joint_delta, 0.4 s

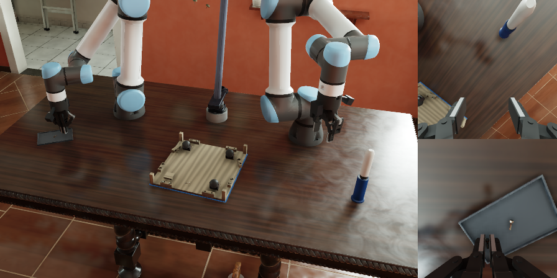R joints -59 -7 147 140 90 119, 328 -610 44, 0 0 -100, 2 -100 0, 6. L joints -26 -13 109 96 90 -76, 469 469 296, -1 0 -100, 77 64 -1, 63. Camera 1724 401 1075, -80 -20 -56, -25 97 1

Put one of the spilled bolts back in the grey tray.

R501506502509502500494
